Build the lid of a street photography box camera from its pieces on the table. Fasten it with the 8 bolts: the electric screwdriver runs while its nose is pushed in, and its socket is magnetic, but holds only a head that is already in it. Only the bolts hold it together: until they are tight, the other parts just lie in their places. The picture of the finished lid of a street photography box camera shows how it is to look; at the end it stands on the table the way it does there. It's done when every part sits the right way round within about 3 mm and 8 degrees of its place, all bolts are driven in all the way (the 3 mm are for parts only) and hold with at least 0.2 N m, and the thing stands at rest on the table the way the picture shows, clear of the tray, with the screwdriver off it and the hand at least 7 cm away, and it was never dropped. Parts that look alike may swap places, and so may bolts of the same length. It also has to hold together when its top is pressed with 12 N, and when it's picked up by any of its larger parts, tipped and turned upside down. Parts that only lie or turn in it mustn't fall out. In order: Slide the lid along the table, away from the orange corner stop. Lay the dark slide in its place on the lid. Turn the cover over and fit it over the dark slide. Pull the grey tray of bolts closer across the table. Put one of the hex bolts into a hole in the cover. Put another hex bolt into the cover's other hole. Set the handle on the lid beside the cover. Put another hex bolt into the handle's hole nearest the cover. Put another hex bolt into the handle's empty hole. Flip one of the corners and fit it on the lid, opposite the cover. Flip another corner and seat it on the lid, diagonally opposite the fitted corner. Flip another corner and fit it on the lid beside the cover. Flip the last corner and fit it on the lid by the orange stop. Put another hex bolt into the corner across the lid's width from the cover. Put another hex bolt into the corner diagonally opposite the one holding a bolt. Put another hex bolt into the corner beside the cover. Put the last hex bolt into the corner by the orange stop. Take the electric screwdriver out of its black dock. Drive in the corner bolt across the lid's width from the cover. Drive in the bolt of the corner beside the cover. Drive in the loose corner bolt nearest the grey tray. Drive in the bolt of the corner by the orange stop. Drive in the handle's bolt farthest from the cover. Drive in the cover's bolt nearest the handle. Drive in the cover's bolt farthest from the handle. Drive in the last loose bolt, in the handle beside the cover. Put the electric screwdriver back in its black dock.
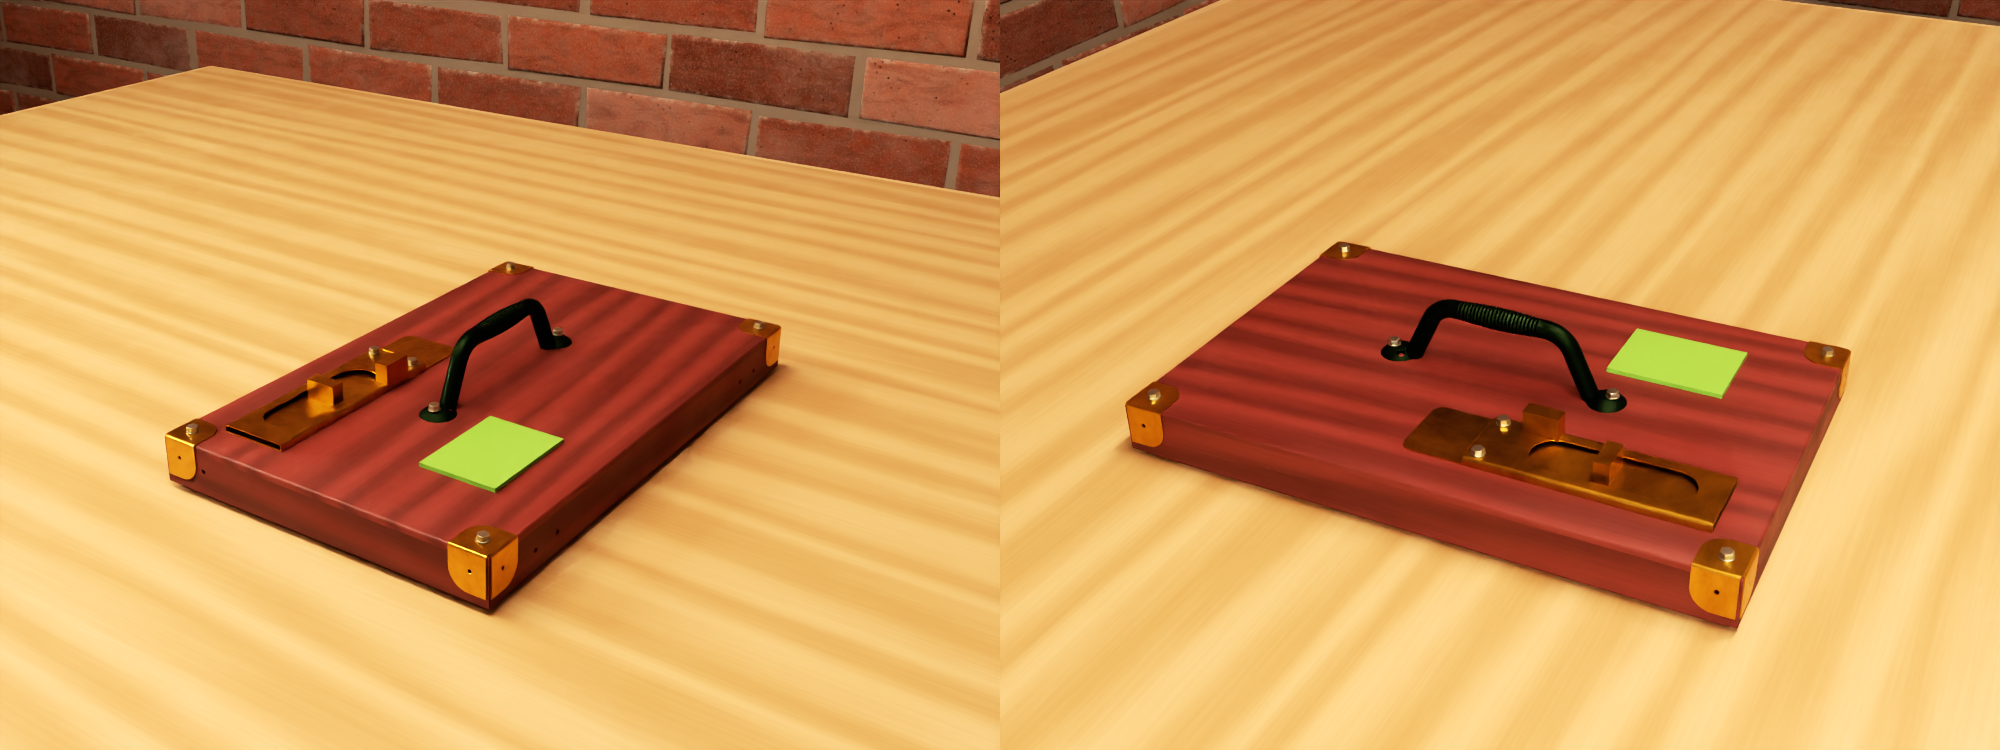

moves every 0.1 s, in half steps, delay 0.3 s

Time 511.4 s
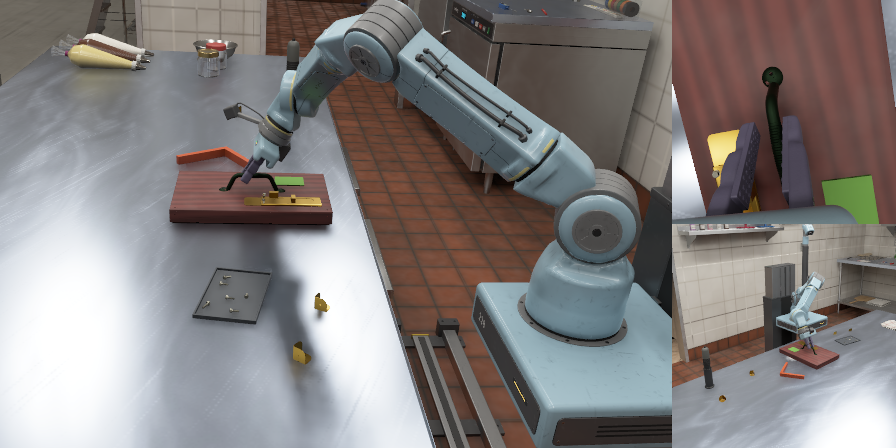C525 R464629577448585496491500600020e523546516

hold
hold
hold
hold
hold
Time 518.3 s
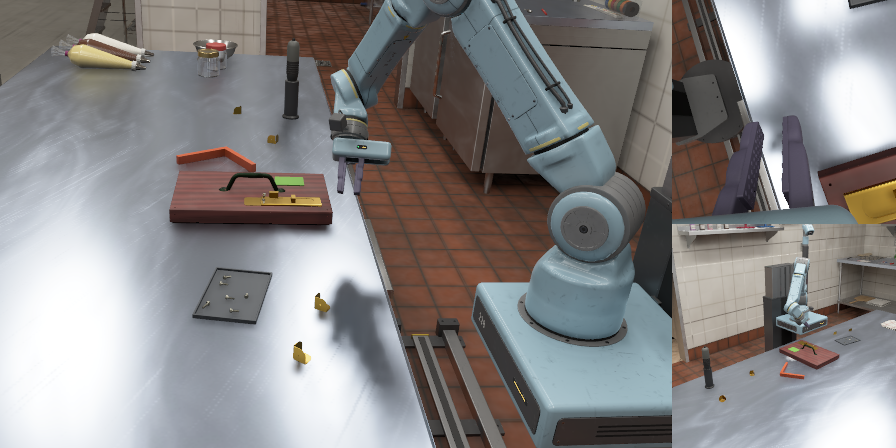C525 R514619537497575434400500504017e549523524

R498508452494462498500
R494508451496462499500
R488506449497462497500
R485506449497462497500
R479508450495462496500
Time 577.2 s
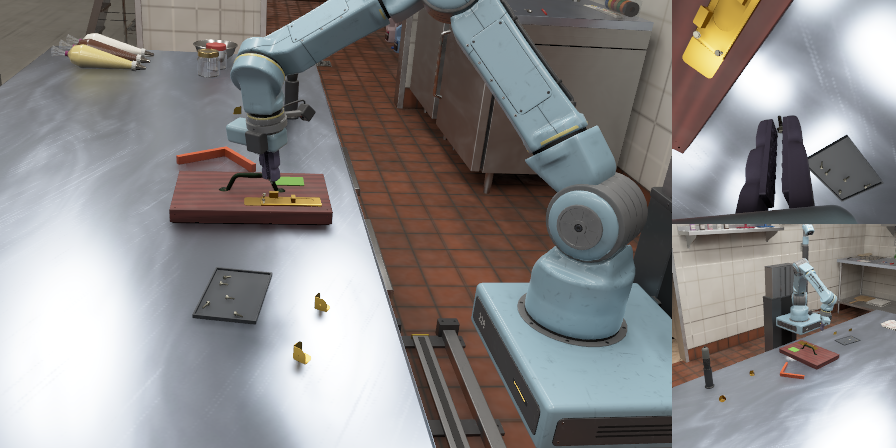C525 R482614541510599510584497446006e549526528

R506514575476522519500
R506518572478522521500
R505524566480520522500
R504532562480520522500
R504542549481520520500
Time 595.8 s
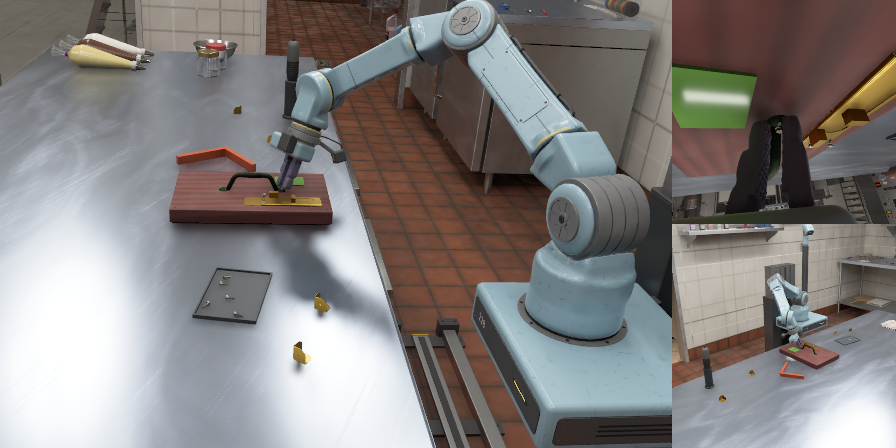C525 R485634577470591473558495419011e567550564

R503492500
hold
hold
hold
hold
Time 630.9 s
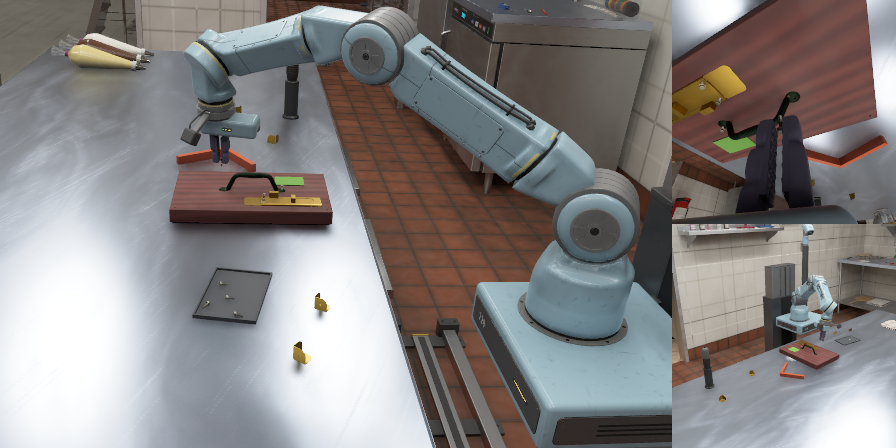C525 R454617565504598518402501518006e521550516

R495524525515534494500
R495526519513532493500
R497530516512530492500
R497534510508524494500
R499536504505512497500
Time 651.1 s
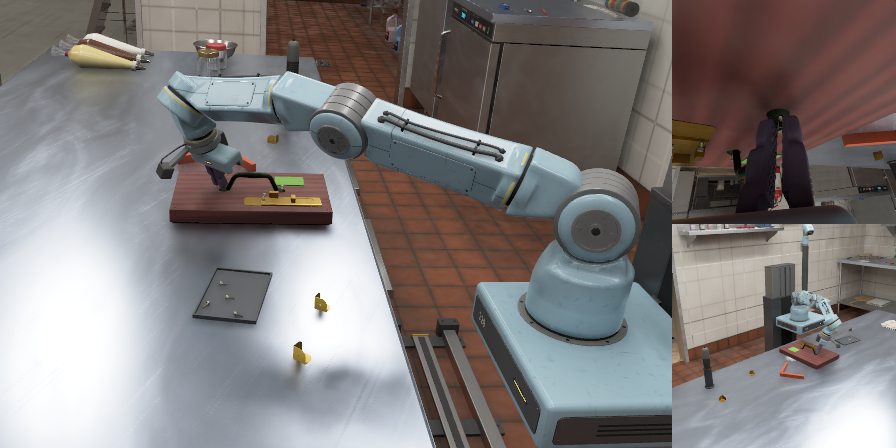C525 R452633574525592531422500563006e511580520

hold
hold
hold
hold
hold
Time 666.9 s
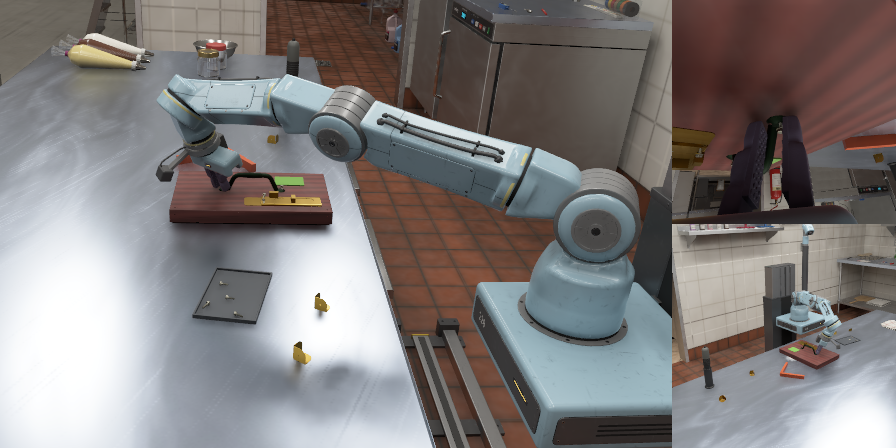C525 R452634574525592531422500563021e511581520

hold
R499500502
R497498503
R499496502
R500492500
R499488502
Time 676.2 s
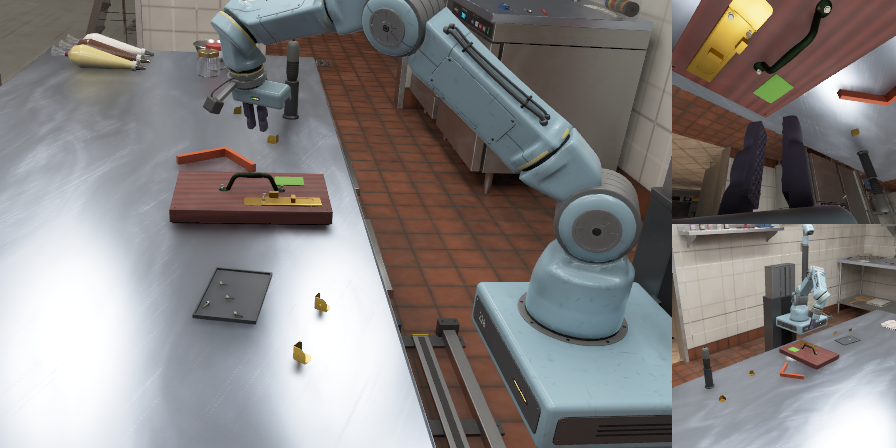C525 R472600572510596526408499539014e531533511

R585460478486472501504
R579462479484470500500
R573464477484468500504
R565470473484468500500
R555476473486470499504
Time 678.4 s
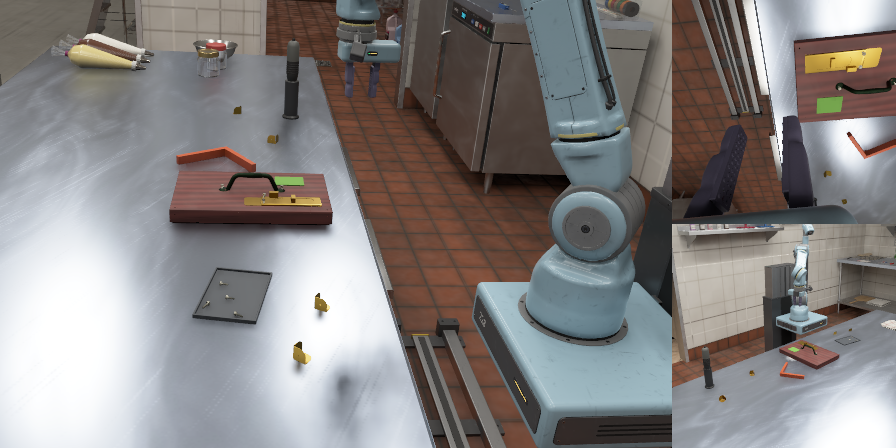C525 R515579558500600499403500477031e572504506

B500467500
B499461500
B499455500
B500450500
B500445500
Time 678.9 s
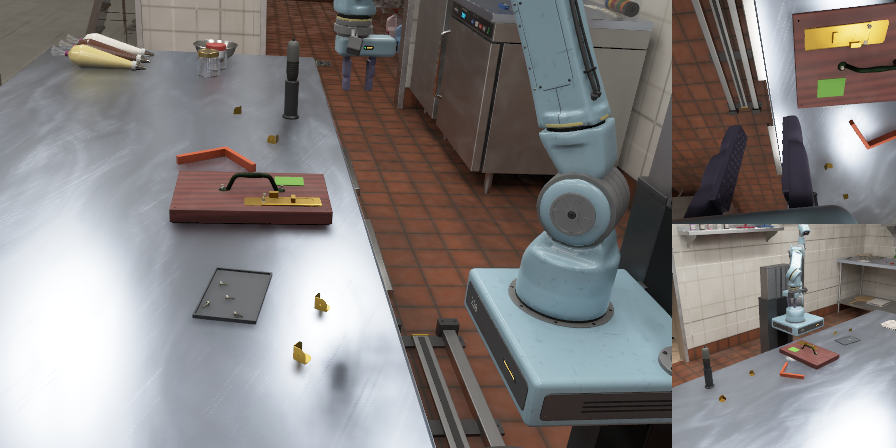C525 R513579571500600499403500477031e571504517

B499442500
B499438500
B500435500
B499433500
B499431501
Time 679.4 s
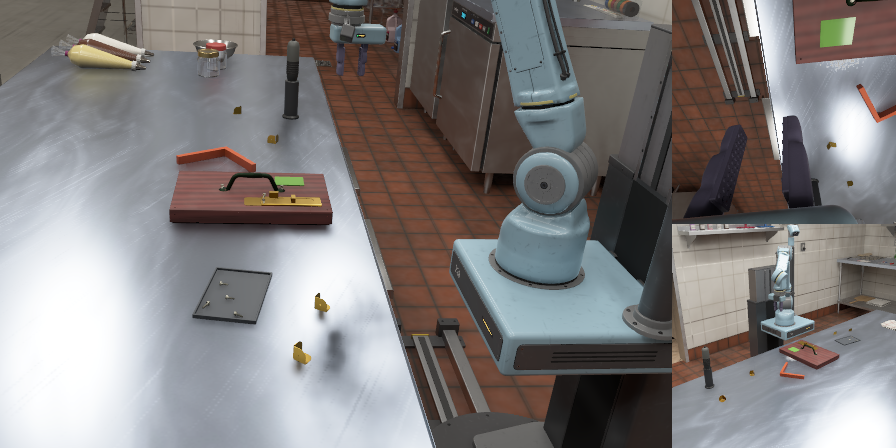C525 R511579601500600499403500478031e568504545

B500430501
B499430500
B499431500
B499434500
B499437500
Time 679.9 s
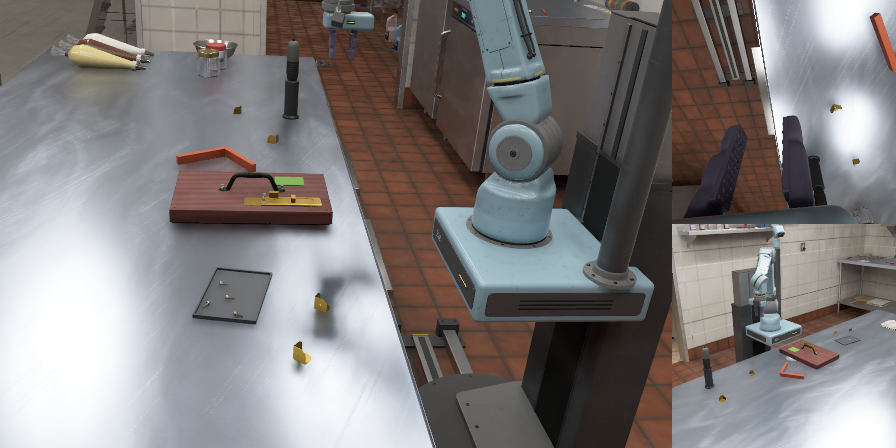C525 R506579638500600499403500477031e565504582

B499439500
B499442500
B500446500
B500451500
B499457500
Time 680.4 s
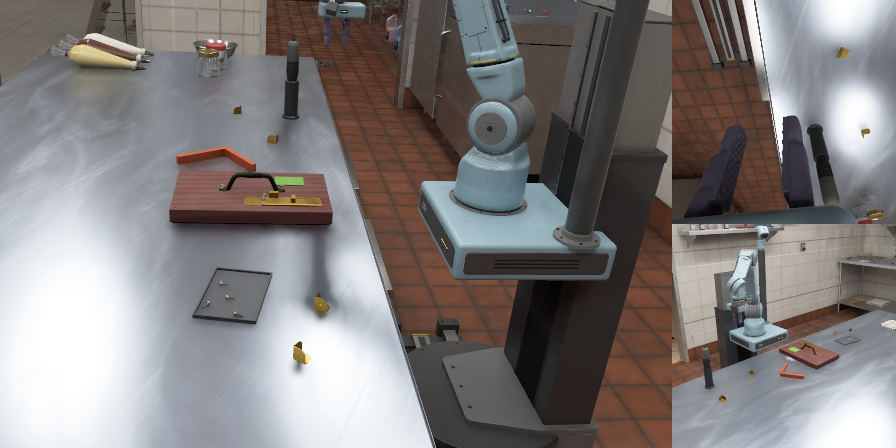C525 R503579673500600498403500477031e561504618

B499464500
B500470500
B500476500
B499482500
B500490500
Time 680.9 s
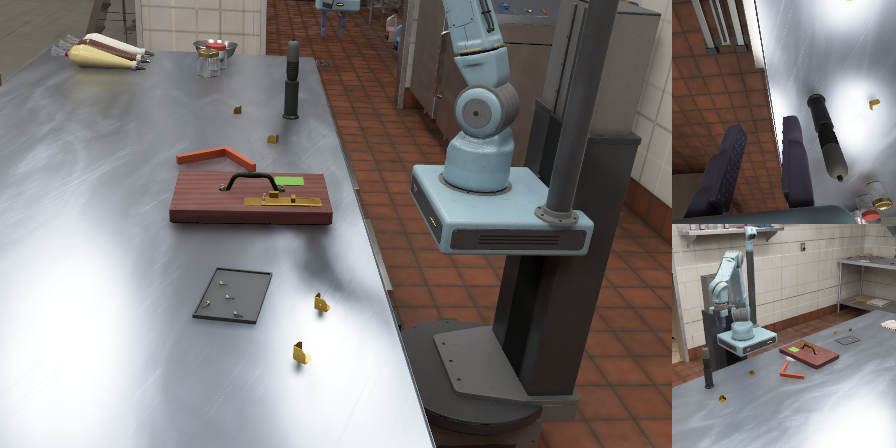C525 R501579697500600498403500477031e559504644

hold
hold
hold
hold
hold
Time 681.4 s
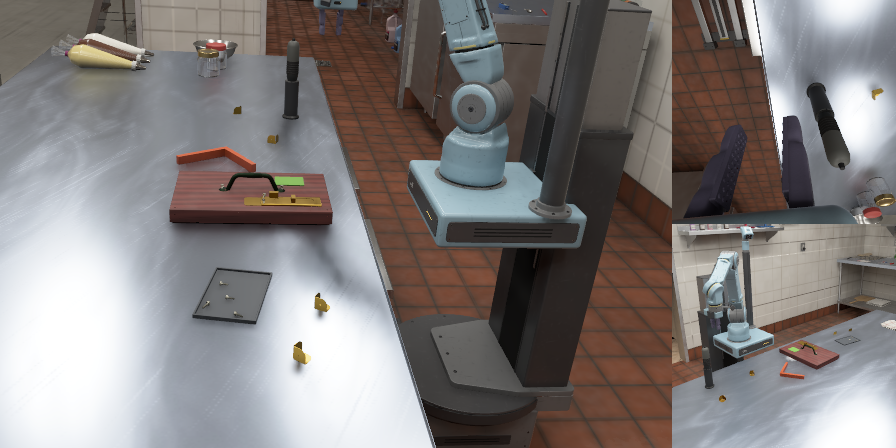C525 R500579703500600498403500477031e558504652

hold
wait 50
R501500498498498499505
R503498493496492499500
R505496484494484498500
R506496477491478498500
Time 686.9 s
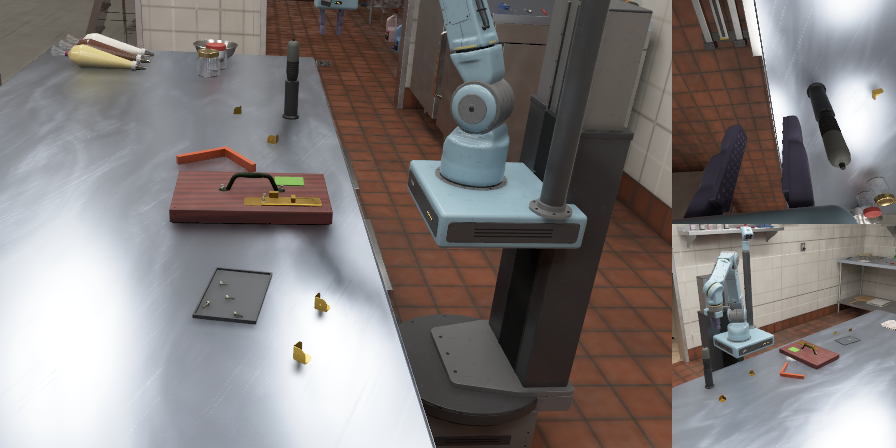C525 R500579703500600498403500477031e558504651

R500500472488474496500
R491504467487470494500
R479508462488468493500
R470510460488468493505
R462516461486468491500
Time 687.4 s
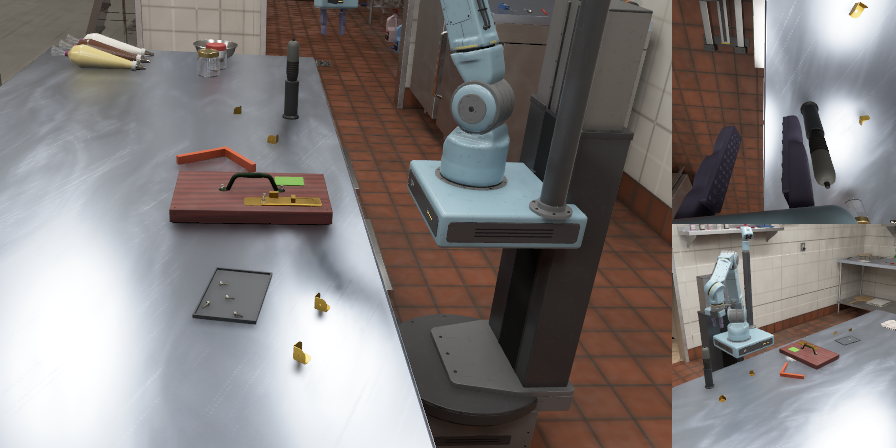C525 R501579698504600491409500460036e559504651

R455522461488468490500
R448530460489468491497
R441536462489468491500
R437544467490468490500
R434552464492468488500
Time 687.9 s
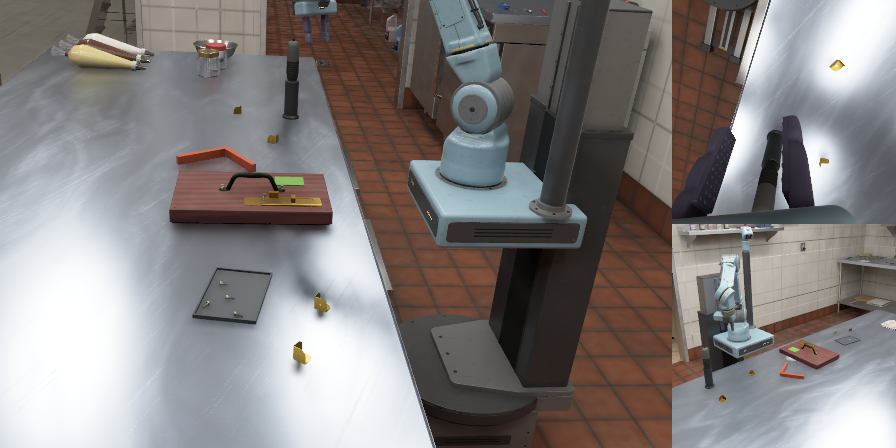C525 R491583687516597482425500433041e550508654

R437560467492470488500
R445570473493474489500
R458578482495478491500
R476578488495482493500
R489568494498488496500
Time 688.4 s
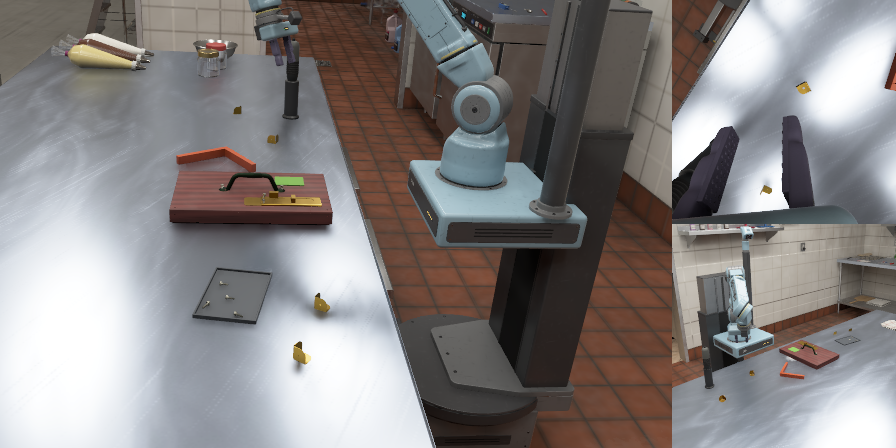C525 R474597678532593481448500414038e531521658

R497550497
R498528499
R500512503
hold
hold
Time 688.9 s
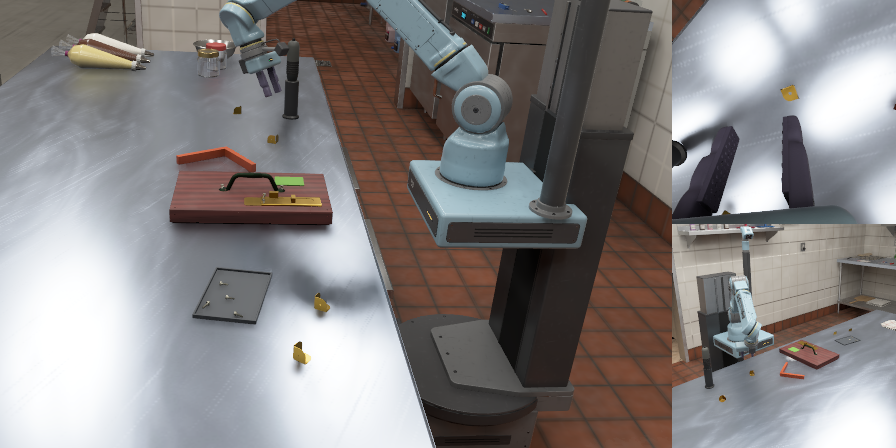C525 R469615675539591483459500409038e519532660

hold
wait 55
R501502498500502503500
R500502497502506507500
R498506499506508512500
R498512499507512516500
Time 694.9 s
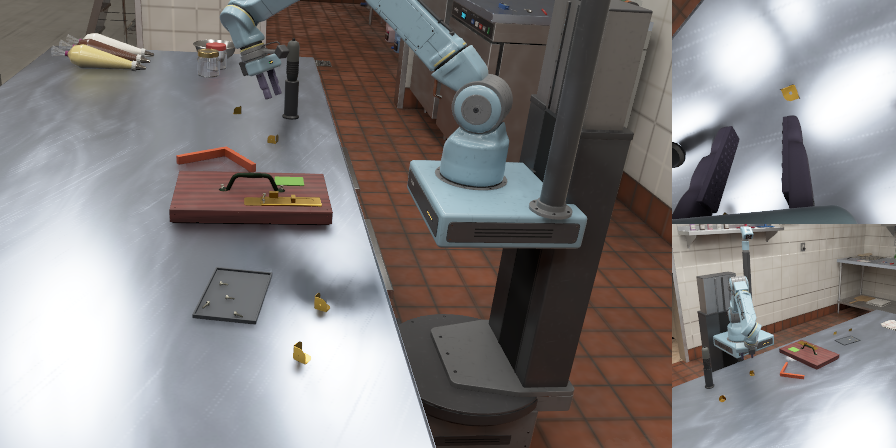C525 R469616675538591483458500409038e518533660

R500518497511516522500
R500522497514520524500
R498526496517522524500
R497530497518522525500
R498530496520522526500
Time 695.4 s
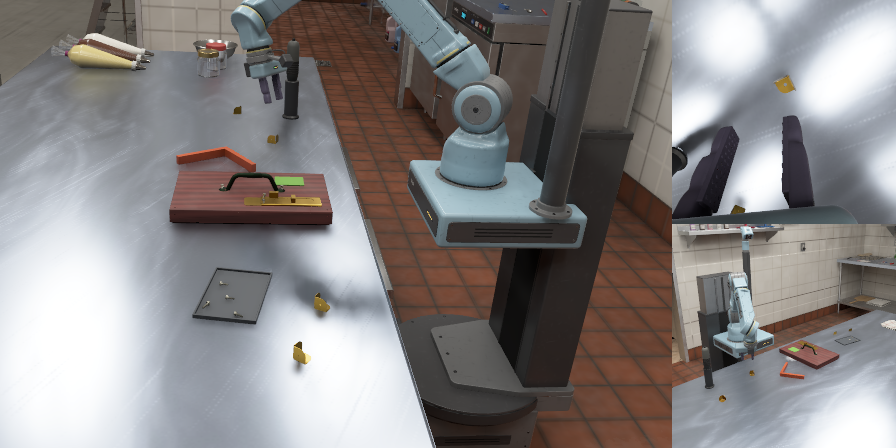C525 R469619675522597486448500414038e522528658

R497530495521522525500
R498528496522522523500
R497528497521520522500
R498528496522520520500
R498526496523520519500
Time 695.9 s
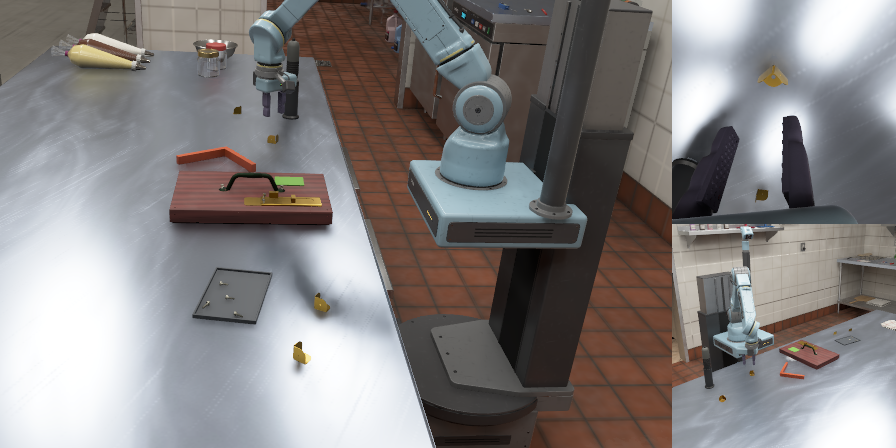C525 R468627674498600502431500427038e526522652

R498522496520518516500
R500518497517514514500
R501516498515512510500
R501514498514512509500
R498510499514510509500
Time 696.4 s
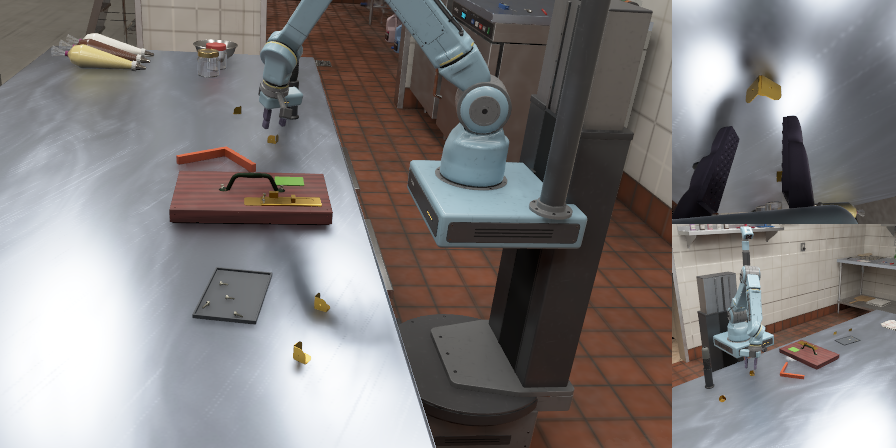C525 R468634673483596523419500441038e523522638

R500508497512508507500
R500506497509508505500
R500504500507506503500
R499502502505504504500
hold
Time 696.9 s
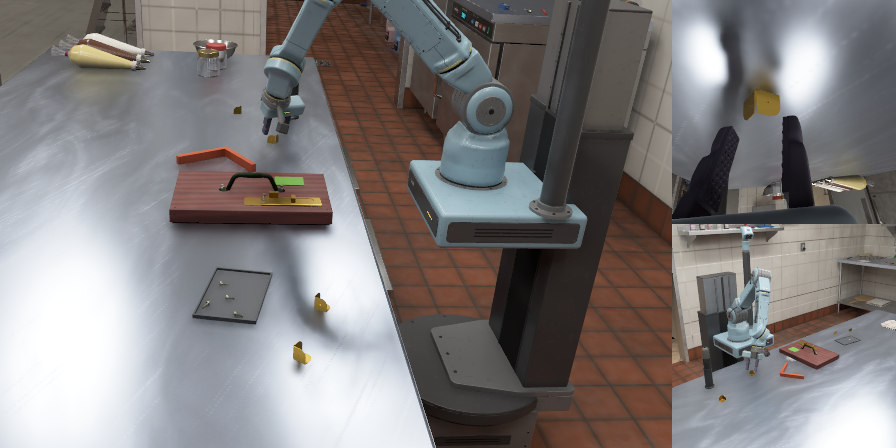C525 R468637672478591536414500449038e518526624

R500500500
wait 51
R500502500
R500512500
R499524502500500497500
R499526502
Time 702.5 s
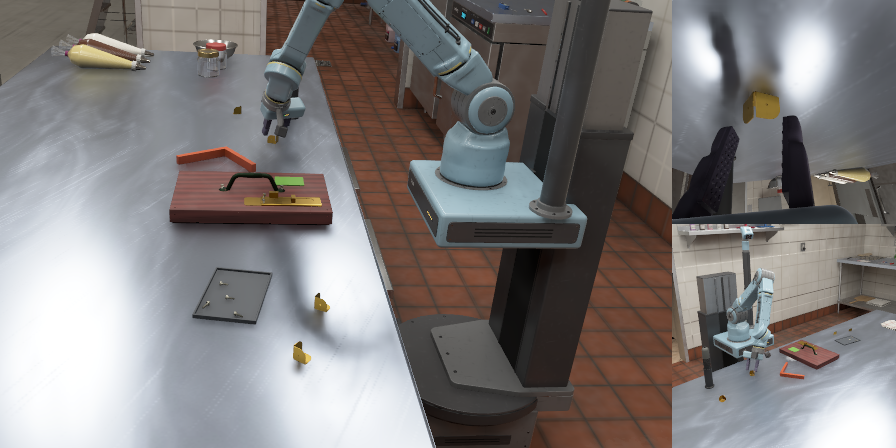C525 R468637672478589539413500451038e517528620

R500520503
hold
hold
R501500498
R501500498500500500488
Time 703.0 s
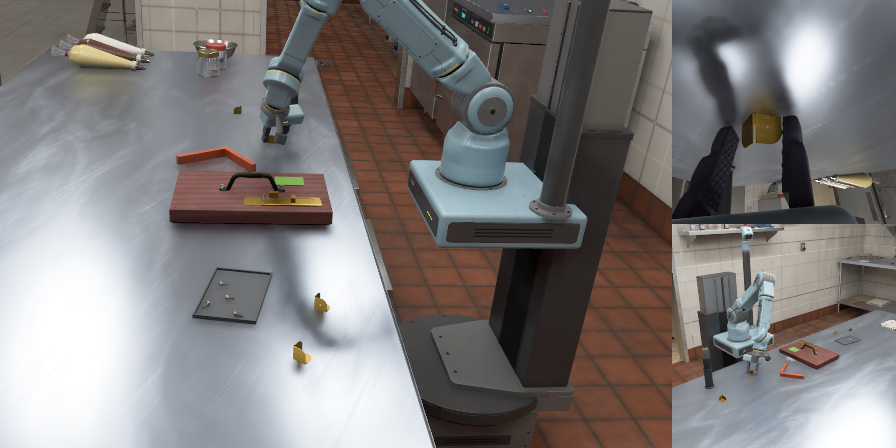C525 R468643673479589539413501451038e514531620

R500500500
hold
hold
R500500500500500500494
hold
hold
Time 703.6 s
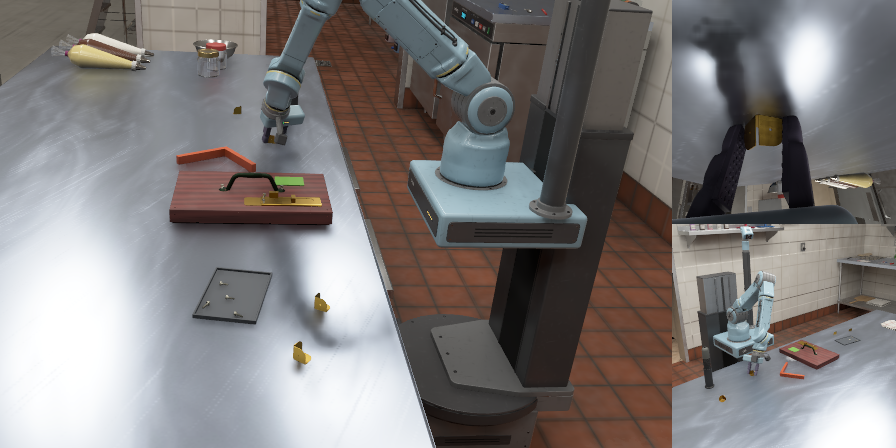C525 R468643673479589539413501451030e514531620

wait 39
R500494500
R501482498
R501470498497500497500
R503464497489500494500
R505466494480500489500
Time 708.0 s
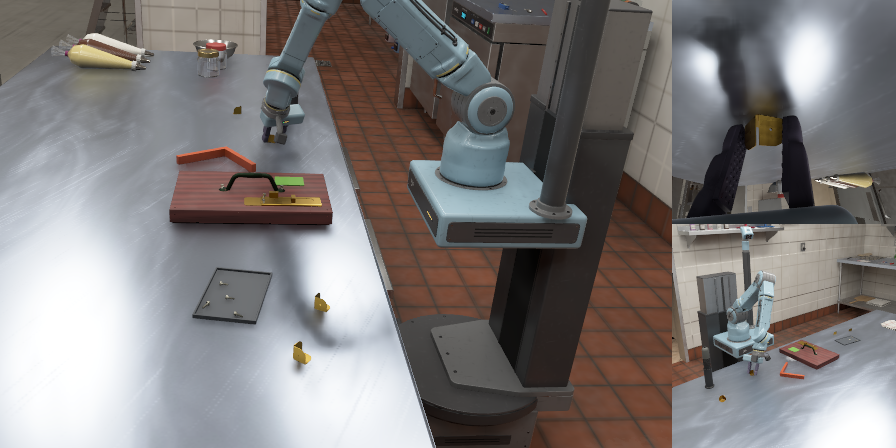C525 R468642673479589539413501451030e514531620

R507470488474500484500
R510476485470500483500e529476578
R511484480468500482500
R512488479467500481500
R512490476465500482500
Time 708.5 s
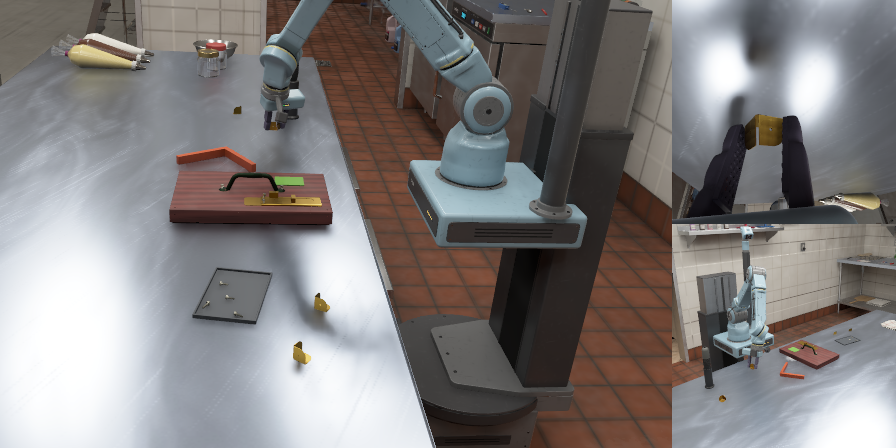C525 R469633670487596525413501451030e521523630

R513492477467500484500
R513496474468500482500
R513498474467500481500
R513498477465500482500
R515500479467500484500
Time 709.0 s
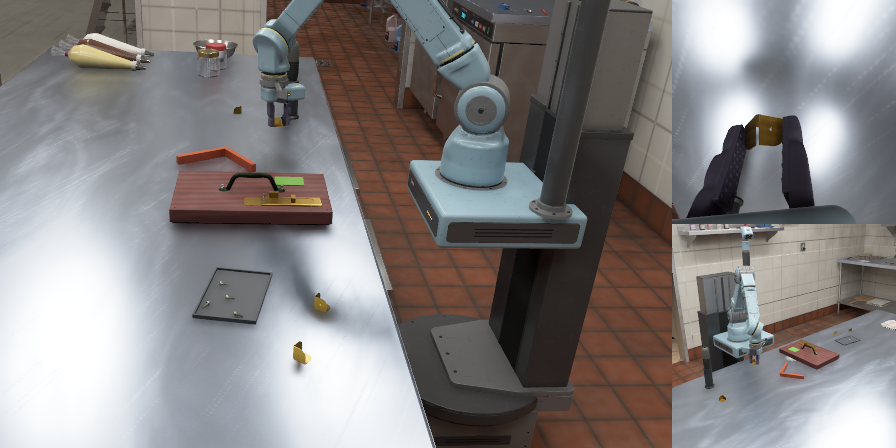C525 R473630664504600495413501451030e525521646

R513502477468500482500
R513504477467500481500
R512506479468500482500
R513506477468500482500
R512510476468500482500
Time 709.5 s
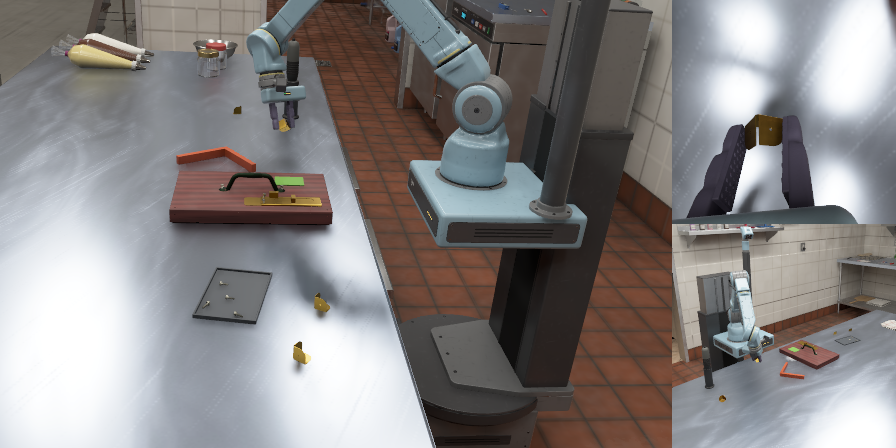C525 R476630658520592465413500451030e523527656

R509512479467500484500
R510514482470500483500
R509518486473500486500
R506522489477500487500
R502524494482500490500
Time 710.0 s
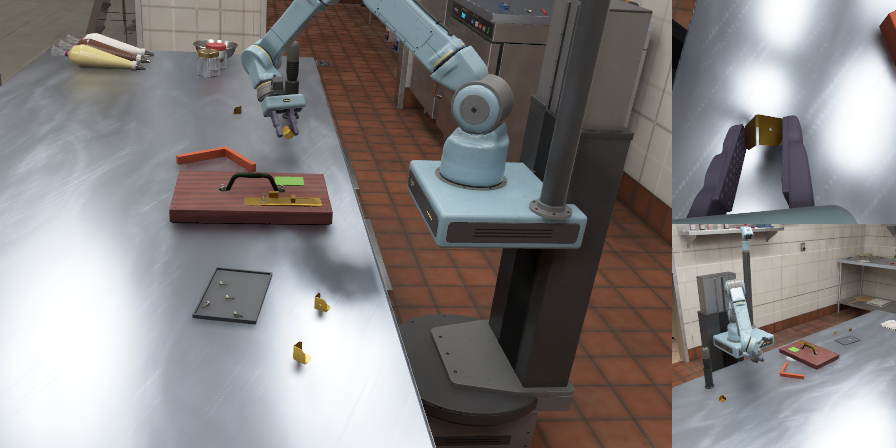C525 R479632652534573440413500451030e518536665

R501528496491500495500
R500526497
R500514497
hold
hold
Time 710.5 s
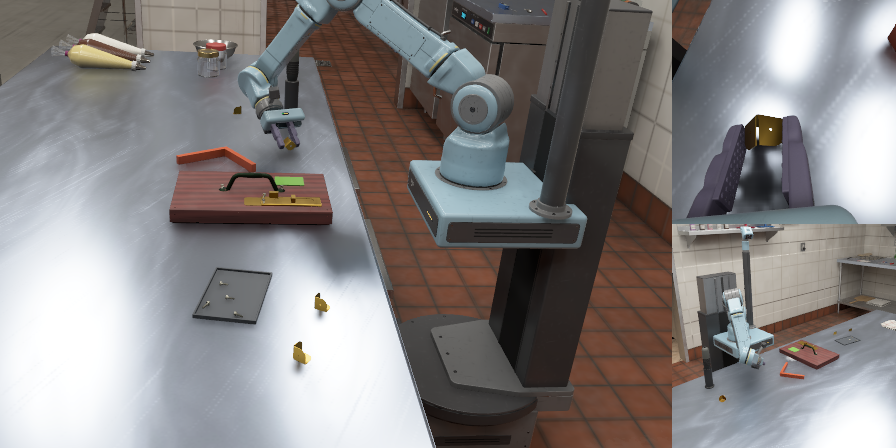C525 R480639650540559430413500451030e513548672

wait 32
R500502500
R500506500
R500508500
R500510500
R500508500500500500515
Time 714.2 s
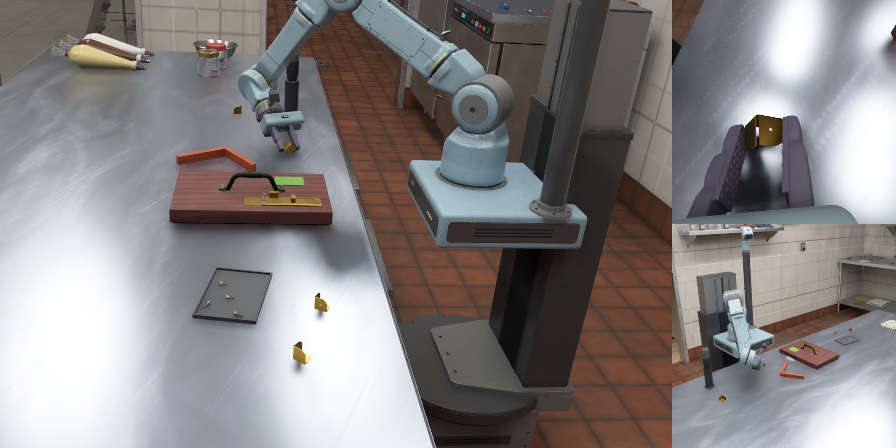C525 R480640650539559430413500451030e513549672

R500504500500500500506
R500502500
hold
hold
hold
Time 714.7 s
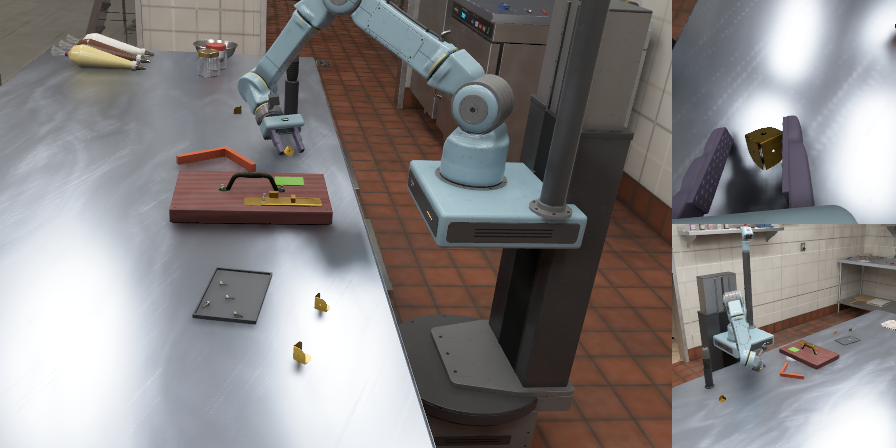C525 R480642650539559430413500451036e512550673

R500500500500500500508
R497500497
R494500498
hold
hold
hold
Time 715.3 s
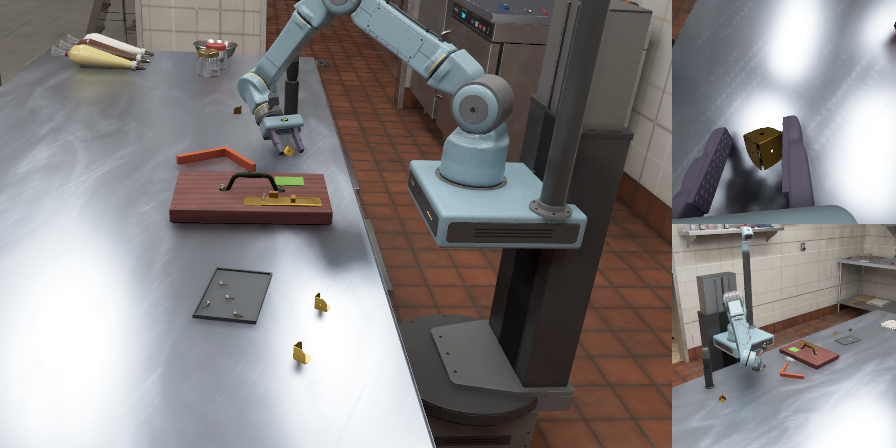C525 R480642649539559430413500451044e512550672

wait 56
R500496500
R500486500
R500480500502500501500
R500486500507500503500
R500494500512500507500
R500500500515502510500
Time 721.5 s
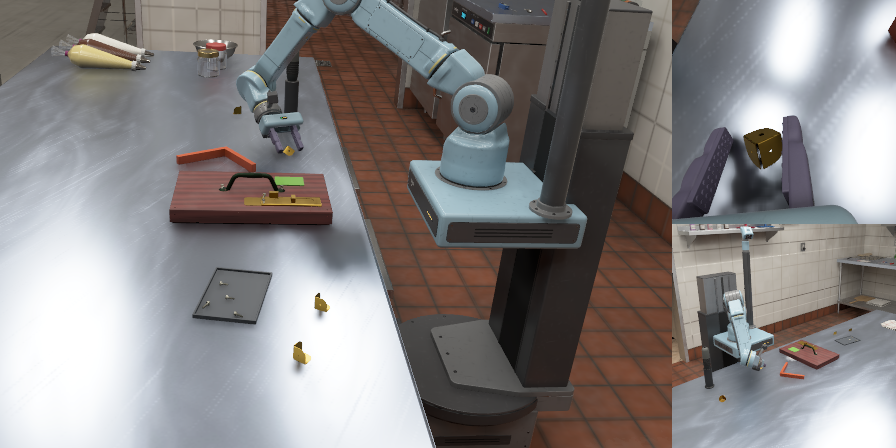C525 R479640649539559430413500451044e512550672

R500500500518502510500
R500498500522500510500e513466477
R500498500526500513503
R502498501527502514500
R500498500530502517497
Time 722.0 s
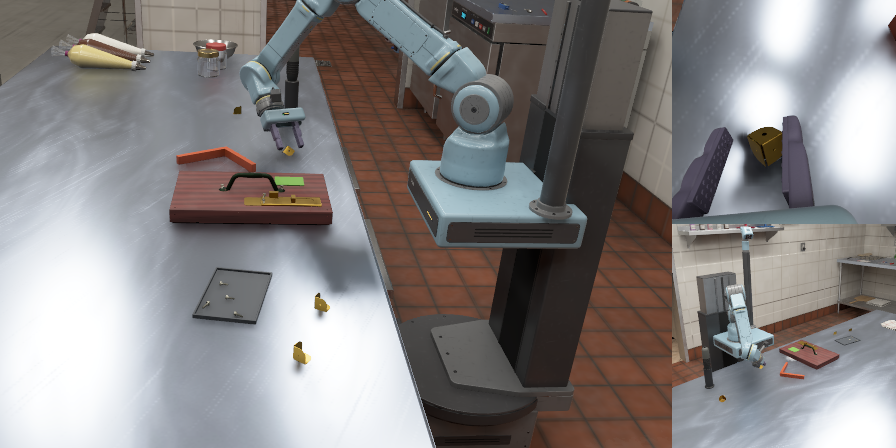C525 R479639649534571438413500452044e514543668

R500498500532502518500
R499500502533502516496
R499500502533502516500
R500498500533502516500
R502498501529502516500
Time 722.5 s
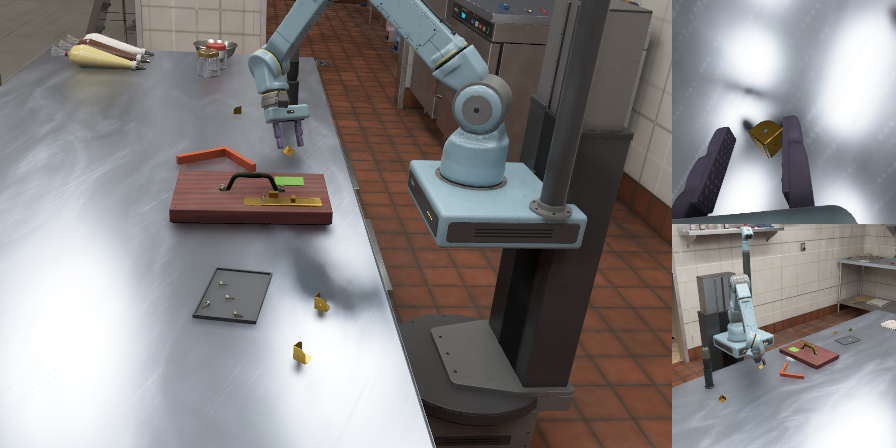C525 R480638649521589460412500453040e519531658

R500500500526500513500
R502500501522500510500
R500500500520502511503
R500500500518502510500
R498500499519500508494
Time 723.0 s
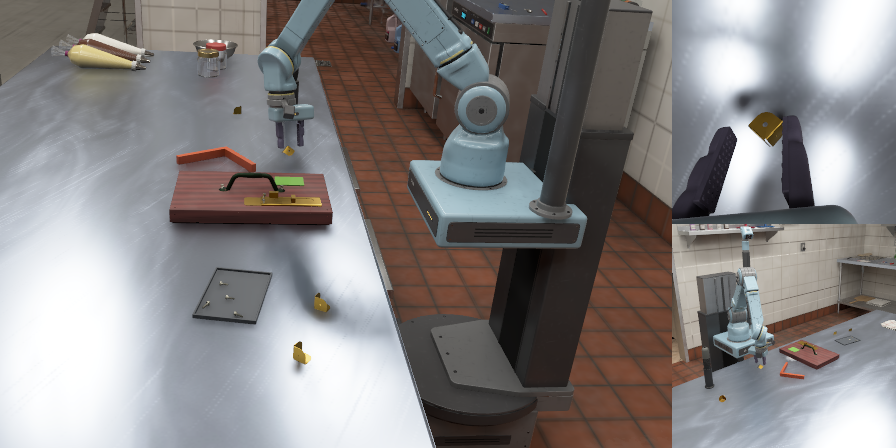C525 R479638650508599486411500454040e523523644

R498498499519500508500
R500498500516502508500
R500500500516502508500
R500502500516500508500
R500500500515500507500
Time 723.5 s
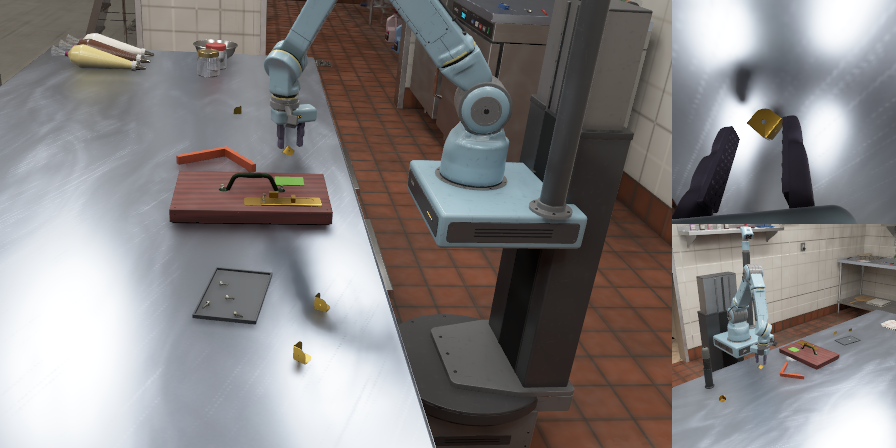C525 R479638650499600504411501455037e524521634

R502500501515502507500
R500500500515502507500
R500500500513500506500
R500500500513500506500
R500500500513502506500
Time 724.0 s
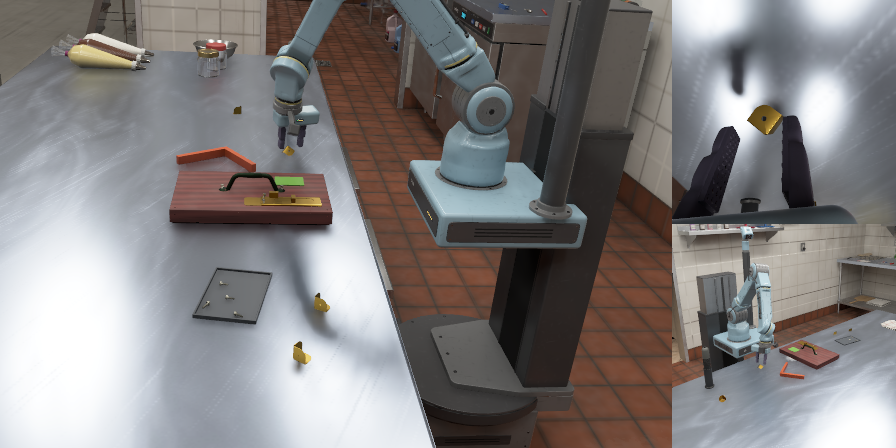C525 R479638650492598518410501456037e525520623

R500500500513502506500
R500500500513500506500
R500500500513500506500
R500500500512500507500
R500500500511500506500
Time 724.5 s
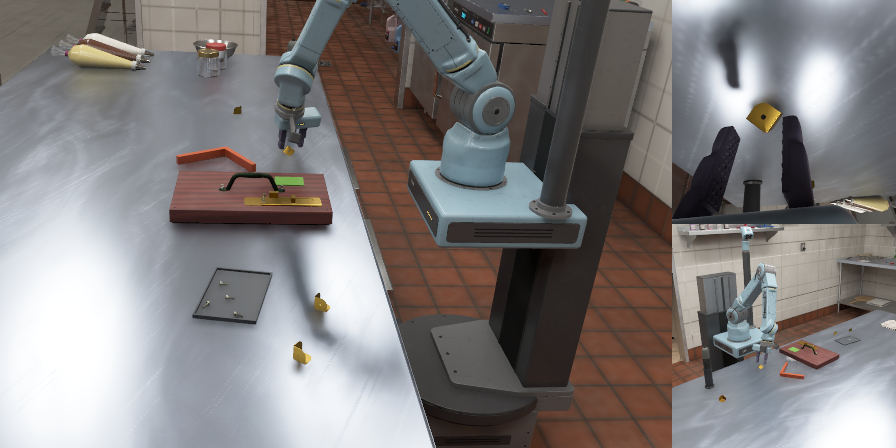C525 R480638650487594530410501457037e525522611

R500500500512502504500
R498500499509502505500
R498500499507500503500
hold
hold
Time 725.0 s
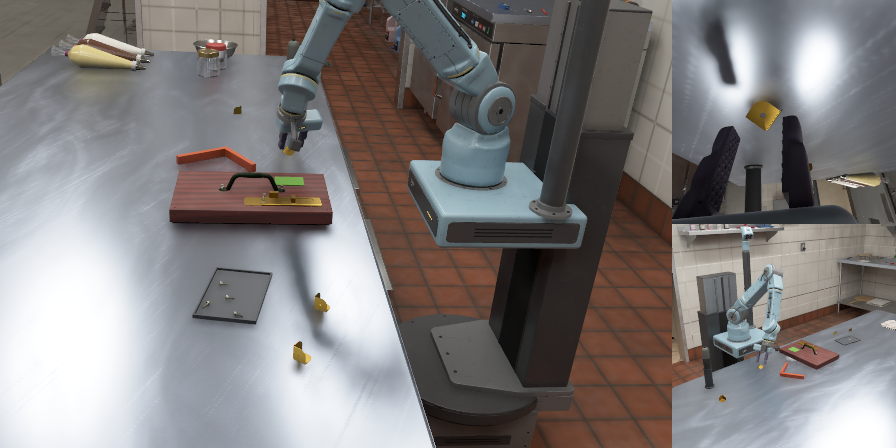C525 R479638650482590540409501458037e525526600

hold
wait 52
R500502500
R499512504499500502500
R498518509497500503500
R498518509
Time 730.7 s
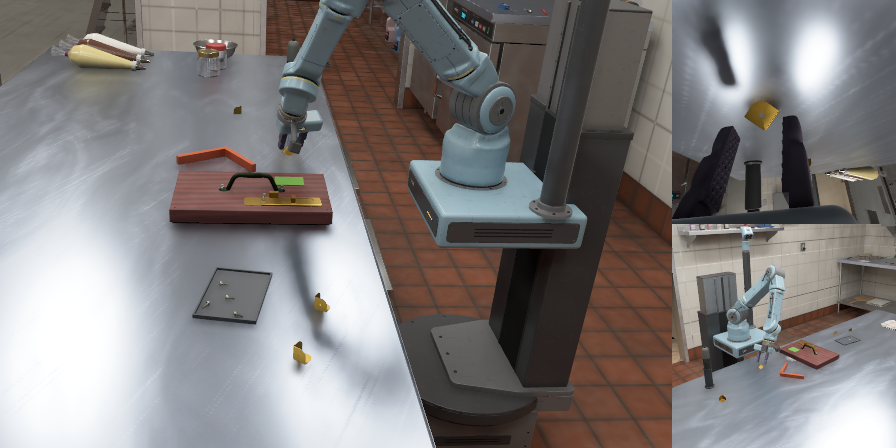C525 R479638650481589543409501458037e525527596

R502512504
hold
R502500501
R499500502499502502488
hold
